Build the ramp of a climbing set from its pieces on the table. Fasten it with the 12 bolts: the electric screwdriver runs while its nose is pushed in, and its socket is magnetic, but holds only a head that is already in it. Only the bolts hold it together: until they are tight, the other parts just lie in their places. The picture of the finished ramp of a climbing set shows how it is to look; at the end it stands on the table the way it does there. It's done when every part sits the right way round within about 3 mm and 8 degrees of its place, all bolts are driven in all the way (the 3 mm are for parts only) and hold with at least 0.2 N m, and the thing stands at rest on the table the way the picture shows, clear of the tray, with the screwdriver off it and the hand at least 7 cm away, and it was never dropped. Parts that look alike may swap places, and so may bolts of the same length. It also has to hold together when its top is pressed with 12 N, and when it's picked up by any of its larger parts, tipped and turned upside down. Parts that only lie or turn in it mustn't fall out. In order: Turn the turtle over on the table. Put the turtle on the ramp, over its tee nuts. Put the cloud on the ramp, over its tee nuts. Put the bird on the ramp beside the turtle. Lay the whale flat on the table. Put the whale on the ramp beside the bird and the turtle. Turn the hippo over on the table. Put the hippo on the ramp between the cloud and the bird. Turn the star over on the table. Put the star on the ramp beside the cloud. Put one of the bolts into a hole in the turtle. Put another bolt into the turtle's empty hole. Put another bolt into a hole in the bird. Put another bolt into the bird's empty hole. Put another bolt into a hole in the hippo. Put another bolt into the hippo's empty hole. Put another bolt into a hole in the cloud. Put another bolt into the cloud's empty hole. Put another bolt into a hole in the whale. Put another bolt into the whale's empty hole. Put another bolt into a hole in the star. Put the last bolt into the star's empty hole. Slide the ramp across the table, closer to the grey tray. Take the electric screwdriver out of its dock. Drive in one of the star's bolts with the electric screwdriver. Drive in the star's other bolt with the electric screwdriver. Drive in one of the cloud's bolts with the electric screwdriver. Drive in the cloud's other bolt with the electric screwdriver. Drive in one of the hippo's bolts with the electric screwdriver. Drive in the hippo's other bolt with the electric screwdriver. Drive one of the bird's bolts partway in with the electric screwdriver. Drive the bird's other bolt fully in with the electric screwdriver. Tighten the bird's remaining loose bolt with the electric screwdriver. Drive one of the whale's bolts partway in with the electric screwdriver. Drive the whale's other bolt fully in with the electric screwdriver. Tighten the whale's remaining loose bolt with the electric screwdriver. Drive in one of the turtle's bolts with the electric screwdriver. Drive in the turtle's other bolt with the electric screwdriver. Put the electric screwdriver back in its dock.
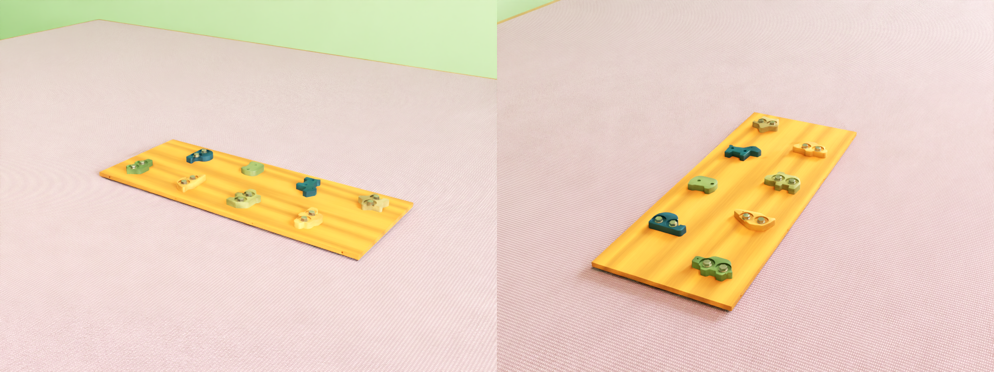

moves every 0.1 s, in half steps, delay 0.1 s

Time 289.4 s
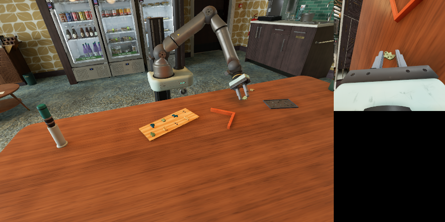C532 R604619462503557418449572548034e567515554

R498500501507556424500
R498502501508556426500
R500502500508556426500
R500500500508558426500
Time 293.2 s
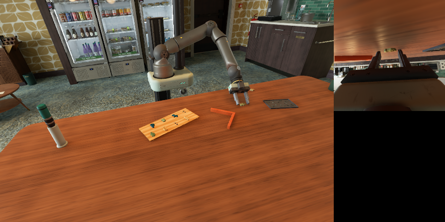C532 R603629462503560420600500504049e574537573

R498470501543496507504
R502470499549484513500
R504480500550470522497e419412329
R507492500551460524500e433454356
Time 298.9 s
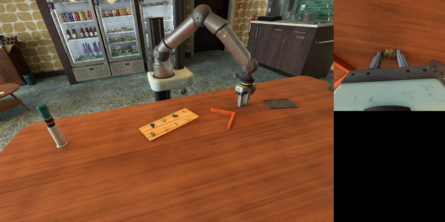C532 R604632464501600500589500546042e545512497

R500500500500500500497
hold
R500500500500500500497
hold
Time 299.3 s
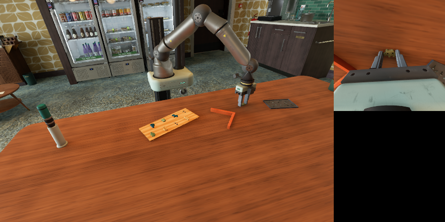C532 R604632464501600500589500546036e545512497

R500500500500500500497
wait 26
R501496502
R501480502
R497462499500502500500
R476446491500508500500
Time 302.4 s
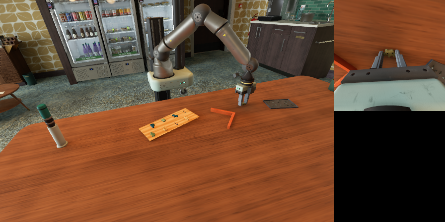C532 R604630464501600500589499546034e545511497

R454442480500516500500
R427460470500526500500
R413486465500532500500
R407498464500534500500
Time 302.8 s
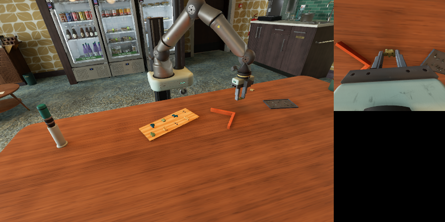C532 R594619460501600499594499535034e537502499

R407498464501534502500
R405498465501536502500
R406498462500536500500
R409498463500536500500
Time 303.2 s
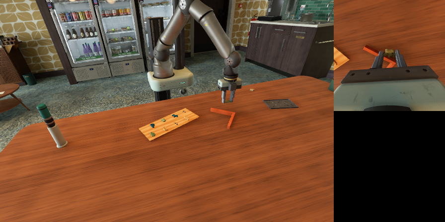C532 R573619452500600500600500509034e528497498

R411498462501536502500
R407498464500538500500
R405498465500538500500
R401498465500538500500
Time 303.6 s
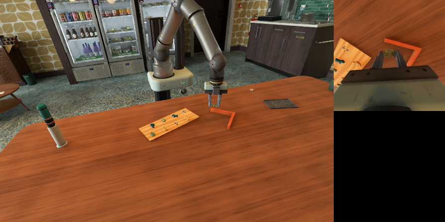C532 R553618444501600500598499480034e519494496

R403498464501538502500
R404496463500540500500
R408496461498540501500
R409498463498538501500
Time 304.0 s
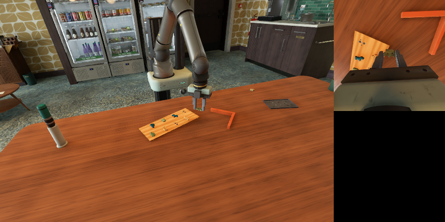C532 R532618436500600500588500452034e511493493

R409502463500538500500
R407502464500538500500
R412506468500536500500
R430518476500530500500
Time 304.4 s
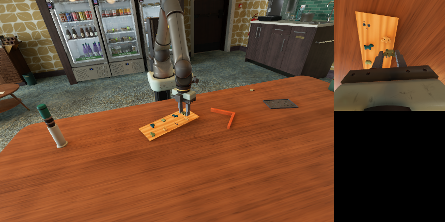C532 R511618427500600499570499428034e504494490

R452532481500520500500
R474536492499510503500
R490534499
R497520499500502500500
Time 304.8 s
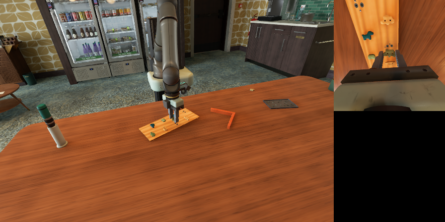C532 R500624423500600499557500418034e501498484

hold
hold
hold
hold
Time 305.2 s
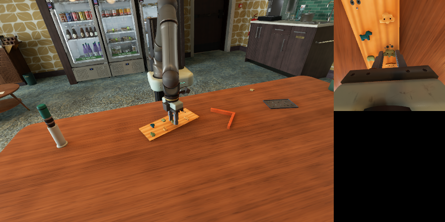C532 R500626423500600499556500417034e501499483

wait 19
R504504502
R510508506
R514512508
R511512507
R506512506
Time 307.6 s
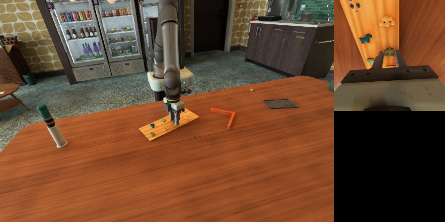C532 R501628424500600499556500417034e502500482

R504510502
R503508501
R500506500
R500506500
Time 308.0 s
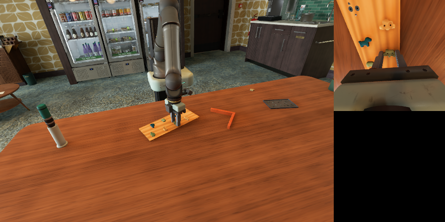C532 R502630425500600500556500417034e503501482

hold
hold
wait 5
R500504500500500500490
R500502500
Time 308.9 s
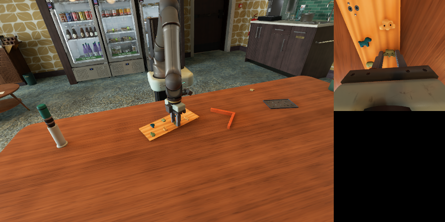C532 R502630425500600499556500417034e503501481

R500500500500500500514
R500500500500500500509
hold
hold
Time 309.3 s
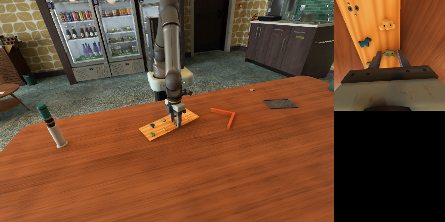C532 R502630425500600499556500417043e503501481

hold
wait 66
R500488500
R503470501500500500507
R514456508500496500500
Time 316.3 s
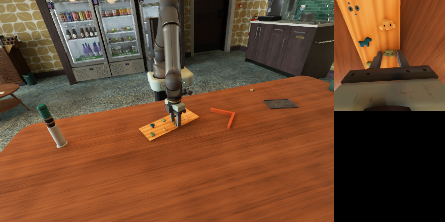C532 R502629425500600499556500417043e503500482

R529448518500492500500
R547458528500488500500
R564482539500482500500
R576498544500480500500
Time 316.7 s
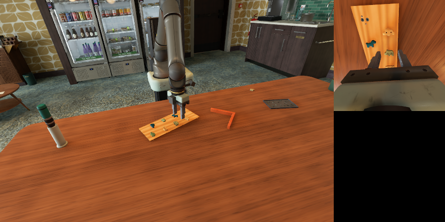C532 R508619429500600499561499421050e505494490

R580502546502480499500
R580502546502478499500
R577502545500478500500
R577498545500478500500
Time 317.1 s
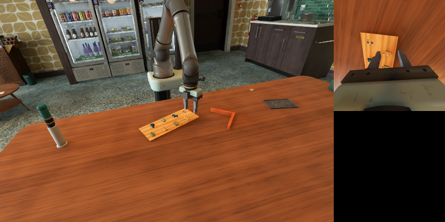C532 R523619437500600499571500430050e511491495

R575496546500478500500
R575498546500476500500
R575500546500476500500
R577500545500478500500
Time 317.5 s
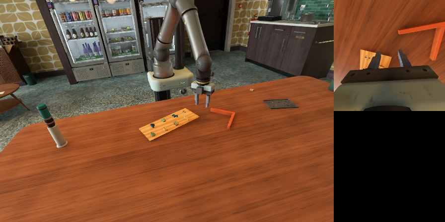C532 R542619449500600499584500445050e518490501

R577498545500478500500
R577500545502478499500
R579502544502478499500
R579502544500478500500
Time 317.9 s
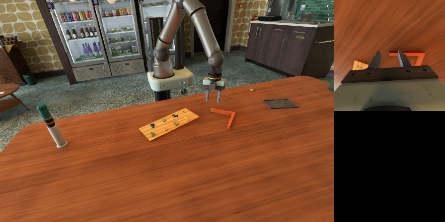C532 R559619459500600499592500460050e525490505

R578498547500478500500
R577498545500480500500
R577502545500480500500e529514511
R579502544500480500500
